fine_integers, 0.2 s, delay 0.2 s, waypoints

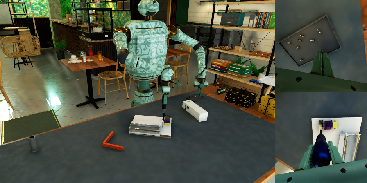R 488 -142 928, 0 -1 -100, 87 -48 0, 35. L 331 381 802, 3 -2 -100, 54 84 0, 2. Base. Camera 1427 -906 1505, -79 47 -39, 51 86 0
48833,-14200,92840,26993,15897,-95,3457,33129,38123,80179,8673,29856,-141,192,0,0,0

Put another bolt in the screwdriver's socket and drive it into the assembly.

48838,-14206,93434,27074,15896,13,2428,32976,35889,80178,6144,30394,-1325,323,-14,7,6
